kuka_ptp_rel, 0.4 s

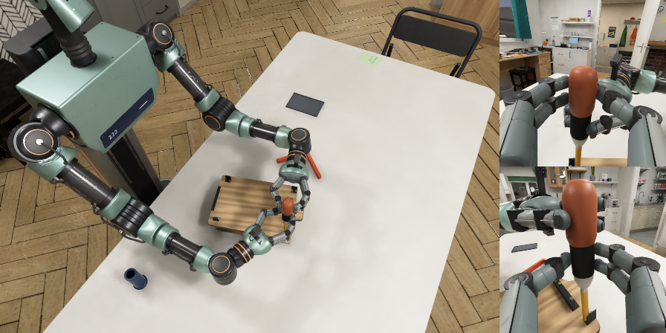R joints 34 -2 60 86 -70 3, 668 5 201, 32 95 -1, 95 -32 2, 23, tips 0 -20 144, 12 20 146, -12 19 146. L joints 35 0 66 88 -73 11, 667 15 250, 30 -95 2, -95 -30 1, 27, tips 0 22 145, 12 -22 146, -12 -22 146. Torso joints 671. Base. Camera 828 -384 1088, -32 46 -83, 86 51 -5

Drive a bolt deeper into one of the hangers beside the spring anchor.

R: PTP_REL {A1 -0.26, A2 0.04, A3 1.29, A4 -0.31, A5 -0.10, A6 1.01}
R: GRIP(8.1)
R: SET_thumb({thumb_x 0.0, thumb_y 0.0, thumb_z 1.0})
L: PTP_REL {A1 -0.09, A2 -0.04, A3 1.01, A4 -0.30, A5 -0.02, A6 0.89}
L: GRIP(12.5)
